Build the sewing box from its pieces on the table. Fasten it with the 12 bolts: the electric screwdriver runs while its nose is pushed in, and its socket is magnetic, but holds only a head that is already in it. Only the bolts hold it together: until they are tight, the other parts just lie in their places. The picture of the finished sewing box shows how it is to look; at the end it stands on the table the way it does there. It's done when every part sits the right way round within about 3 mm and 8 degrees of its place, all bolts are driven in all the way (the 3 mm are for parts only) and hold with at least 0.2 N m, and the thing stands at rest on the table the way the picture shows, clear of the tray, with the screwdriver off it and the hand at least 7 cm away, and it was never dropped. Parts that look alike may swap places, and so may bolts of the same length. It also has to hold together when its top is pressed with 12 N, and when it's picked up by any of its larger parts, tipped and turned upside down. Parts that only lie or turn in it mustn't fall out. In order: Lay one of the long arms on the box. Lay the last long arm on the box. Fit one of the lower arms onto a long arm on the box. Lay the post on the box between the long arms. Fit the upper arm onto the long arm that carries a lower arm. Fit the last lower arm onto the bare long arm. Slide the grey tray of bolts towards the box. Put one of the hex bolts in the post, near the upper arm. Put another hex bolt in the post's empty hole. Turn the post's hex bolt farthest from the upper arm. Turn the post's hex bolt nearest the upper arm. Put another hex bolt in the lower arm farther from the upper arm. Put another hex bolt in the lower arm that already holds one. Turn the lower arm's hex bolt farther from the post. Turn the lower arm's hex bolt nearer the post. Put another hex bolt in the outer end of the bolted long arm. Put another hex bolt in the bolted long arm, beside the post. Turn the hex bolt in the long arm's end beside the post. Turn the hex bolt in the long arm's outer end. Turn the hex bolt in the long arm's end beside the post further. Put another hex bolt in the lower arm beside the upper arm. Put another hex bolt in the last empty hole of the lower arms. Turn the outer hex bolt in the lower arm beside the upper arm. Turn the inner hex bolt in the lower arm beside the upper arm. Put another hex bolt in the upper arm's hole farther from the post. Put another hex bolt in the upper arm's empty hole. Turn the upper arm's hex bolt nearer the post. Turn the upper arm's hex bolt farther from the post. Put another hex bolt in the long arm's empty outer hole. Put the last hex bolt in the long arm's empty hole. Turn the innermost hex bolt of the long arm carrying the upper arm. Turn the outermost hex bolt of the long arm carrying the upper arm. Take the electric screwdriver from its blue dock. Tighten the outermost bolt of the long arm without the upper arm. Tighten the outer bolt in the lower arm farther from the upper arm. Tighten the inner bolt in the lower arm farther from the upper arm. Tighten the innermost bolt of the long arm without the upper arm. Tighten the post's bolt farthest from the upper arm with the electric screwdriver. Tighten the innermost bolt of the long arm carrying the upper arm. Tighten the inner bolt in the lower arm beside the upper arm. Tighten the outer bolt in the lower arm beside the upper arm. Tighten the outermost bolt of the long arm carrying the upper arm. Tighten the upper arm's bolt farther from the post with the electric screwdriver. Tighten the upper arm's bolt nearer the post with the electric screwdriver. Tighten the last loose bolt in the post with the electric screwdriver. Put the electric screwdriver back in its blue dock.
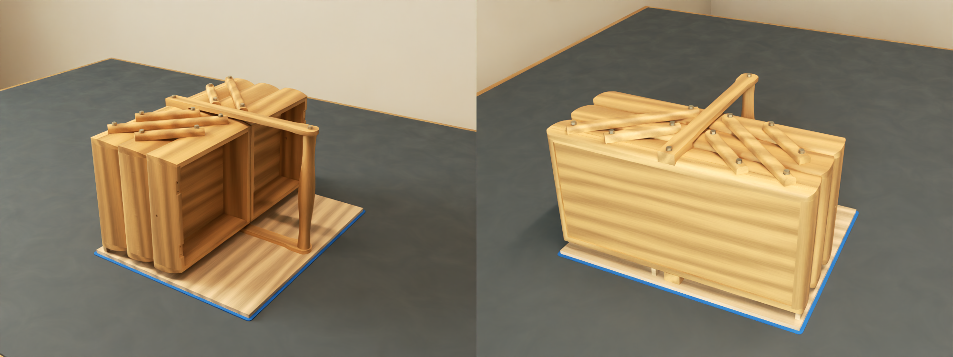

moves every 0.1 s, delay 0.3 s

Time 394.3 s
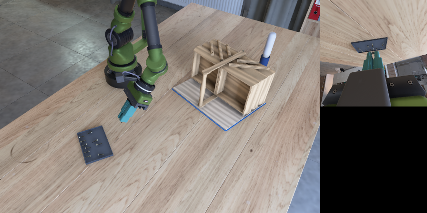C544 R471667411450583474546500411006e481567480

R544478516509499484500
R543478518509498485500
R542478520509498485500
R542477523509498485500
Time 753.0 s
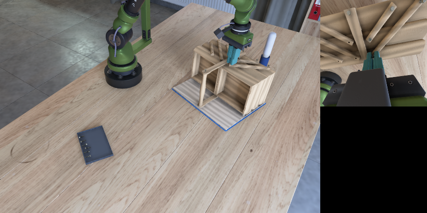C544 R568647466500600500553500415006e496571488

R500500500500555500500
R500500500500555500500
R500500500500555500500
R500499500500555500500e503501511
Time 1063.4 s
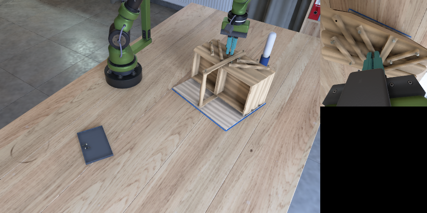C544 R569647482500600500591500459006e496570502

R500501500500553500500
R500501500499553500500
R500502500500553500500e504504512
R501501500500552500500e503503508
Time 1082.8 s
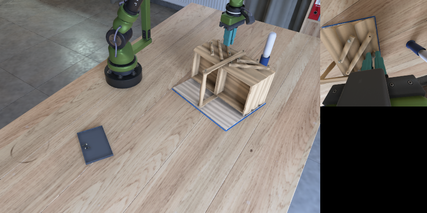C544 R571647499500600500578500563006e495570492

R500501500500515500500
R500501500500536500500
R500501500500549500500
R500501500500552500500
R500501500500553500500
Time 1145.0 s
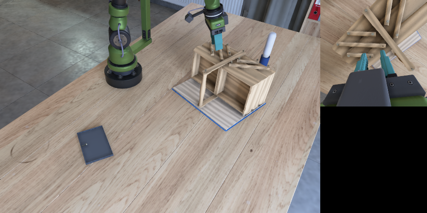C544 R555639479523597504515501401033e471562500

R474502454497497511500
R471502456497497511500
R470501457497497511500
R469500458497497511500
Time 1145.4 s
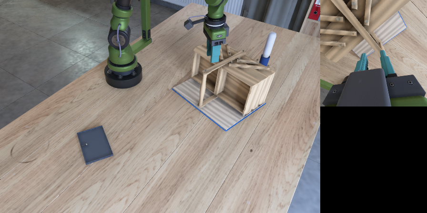C544 R547639458507600502519501402033e479563497

R467501460497497511500
R465503462497497510500
R463507464497497510500
R461511467497497511500
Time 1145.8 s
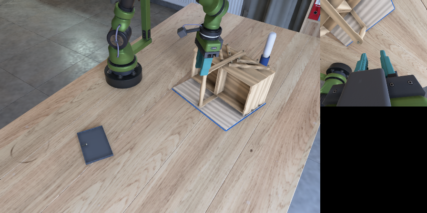C544 R534640440491600498524500403033e484565493

R460514469496497510500
R460516471496497510500
R459519474497498510500
R458522477497498510500
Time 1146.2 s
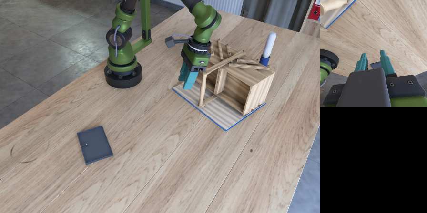C544 R519642424476597494528501404033e487567489

R458522479496497509500
R458520481496497509500
R457519483496497509500
R456520485496498509500
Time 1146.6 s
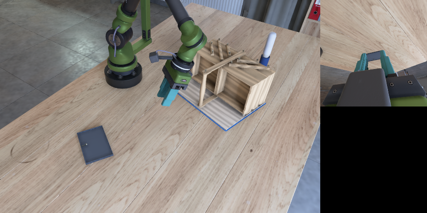C544 R501651413462592488532501405033e490569484

R455520487496498509500
R454519488496497509500
R454520490496497510500
R454521492496497510500e515512489
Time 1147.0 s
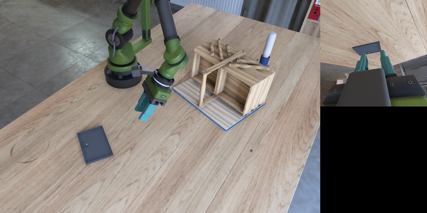C544 R482660405451585481535500406033e491571480

R453521495496497509500
R453520497496497509500
R453519499495498509500
R454518500495498508500
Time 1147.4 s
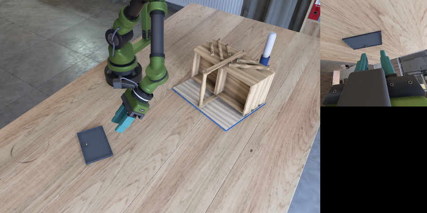C544 R462668401440576475539500408033e496575475

R461517501496498507500
R470516501497498506500
R483514500
R493511499
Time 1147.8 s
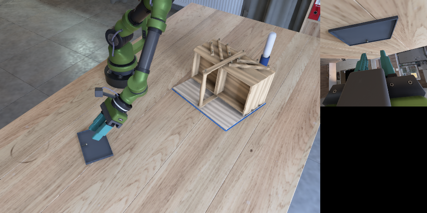C544 R442677400432566468542500409033e504584469

R499507499
hold
hold
hold
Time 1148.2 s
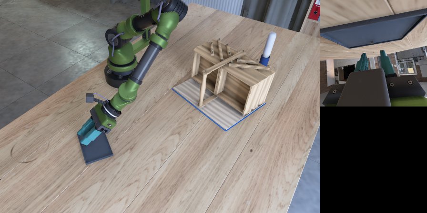C544 R433683400430562465544500410033e511594464

R500500500500500501500
hold
hold
hold
hold
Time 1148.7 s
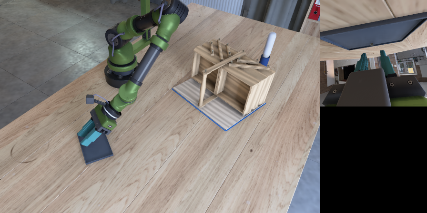C544 R433684400429561465544500410033e511595463

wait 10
R500500500500500500478
R500502500
R500503500
R500504500
R500504500
R500505500
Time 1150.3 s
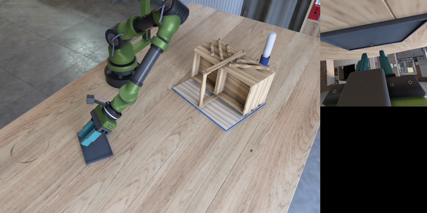C544 R433684400429561465544500410022e512596463

R500504500
R501503500
R501503500
R500504500
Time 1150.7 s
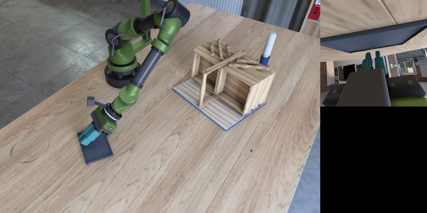C544 R433686400429561465544500410011e513597462

R499504499
R500503499
R500503500500499500500
R500502500
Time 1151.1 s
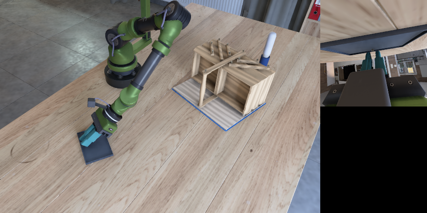C544 R434688400429561465544500410011e513599462

R500502500
hold
hold
R500500500500500500488
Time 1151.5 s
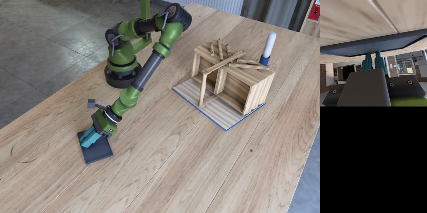C544 R434689400429561464545500411011e514601461

hold
hold
hold
hold
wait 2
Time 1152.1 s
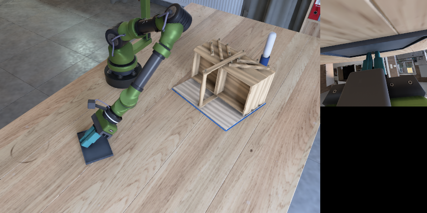C544 R434689400429561465545500411006e514601461

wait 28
R500498500
R500494500
R503487500500501499500
R508480500501501498500
R518477499502502495500
R532478499504502492500
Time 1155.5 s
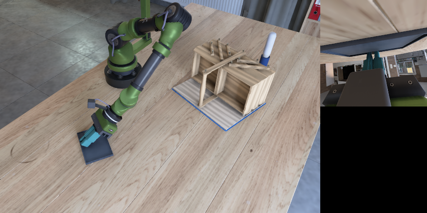C544 R434688400429561465545500411006e514600462

R543480499505503490500
R547481499505504489500e474473514
R547482501505504489500
R547481504505504488500
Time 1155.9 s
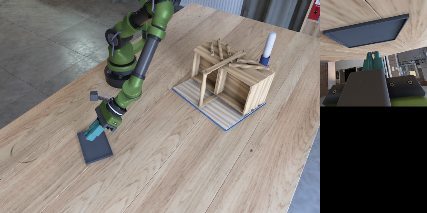C544 R442679400433567468543499410006e503584467

R547481506505504488500
R548482508505504488500
R548483510505504488500
R547483512505503488500
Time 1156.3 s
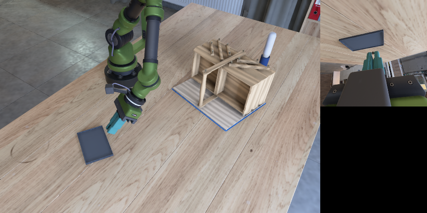C544 R462670400444579477537499407006e493574473

R545482514504503488500
R545481516504504488500
R545481518504504488500
R544481519504504488500
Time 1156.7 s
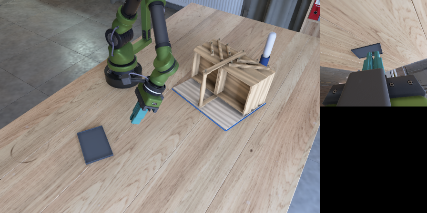C544 R482663405458589485532500405006e489571477

R542480521504504488500
R542480523504504488500
R542480525503504488500
R540481526503504488500
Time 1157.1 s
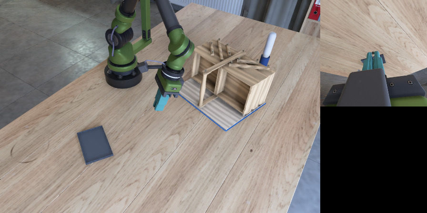C544 R501654412474596492527500404006e485568481

R538481528503503487500
R537483532503504487500
R536487534502504487500
R534491535502504487500
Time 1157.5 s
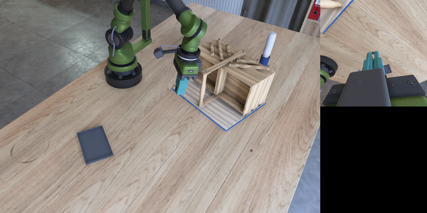C544 R519645423491600498521500402006e482566486

R534495536503504486500
R533498538503504486500
R531500541502504486500
R529499543501504486500
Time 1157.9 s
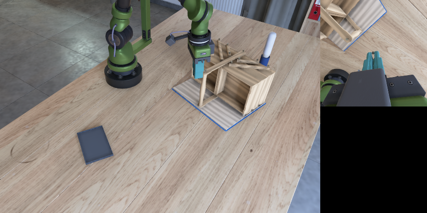C544 R534640437510600501516500401006e476563491

R526497544501504486500
R524497545501504486500
R521499542501504487500
R517501536501503489500
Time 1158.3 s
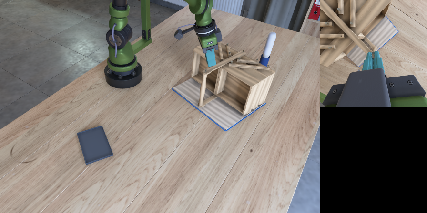C544 R548639454530595503510500400006e469562496

R512504525501502492500
R506507513
R502508504
hold
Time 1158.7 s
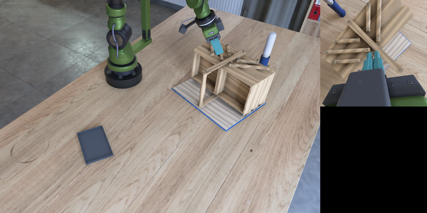C544 R557639472547588501504500400006e462561499

R500502500500500499500
hold
R500500500500500500500
hold
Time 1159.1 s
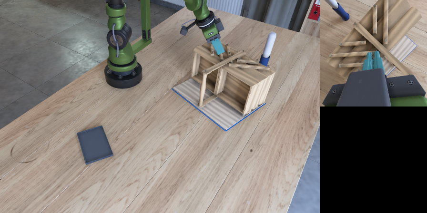C544 R559641475550587502503500400006e462561499

hold
hold
hold
hold
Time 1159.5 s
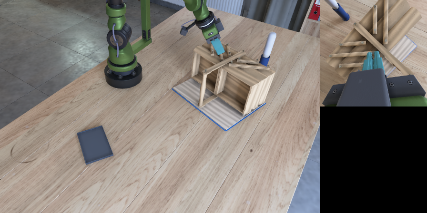C544 R559641475551586501503500400006e462561499

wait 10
R500503500
R500505500
R500506499
R500506499
R500506500
R500505500
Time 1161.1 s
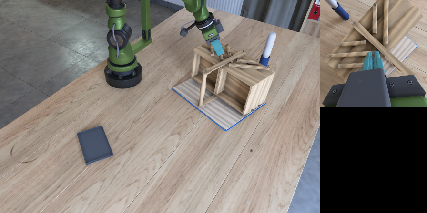C544 R559643475551586502503500400006e463561499

R500504500
R500503500
hold
hold
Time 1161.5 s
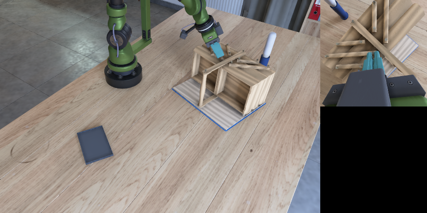C544 R559645475551586502503500400006e464561499

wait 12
R500500501500503502500
R500500501500506503500
hold
R501501500
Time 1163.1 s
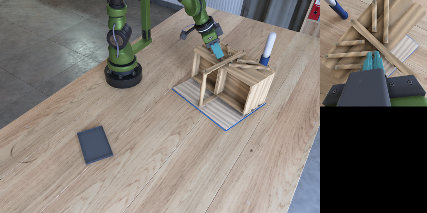C544 R559645475550586501502500400006e464561499

hold
R500502500
hold
R500502500
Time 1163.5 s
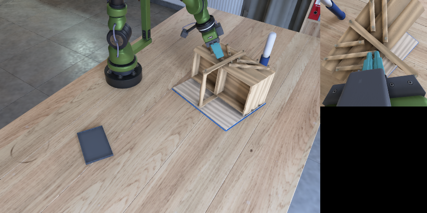C544 R559646475548588499498500400006e465561499

hold
hold
hold
hold
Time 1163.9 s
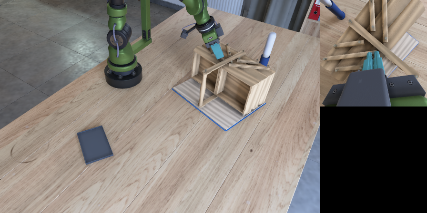C544 R559647475548588499498500400006e465561499

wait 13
R500500500500502499500
R500501501500505498500
R499501501500505498500
R499501501
R500501500
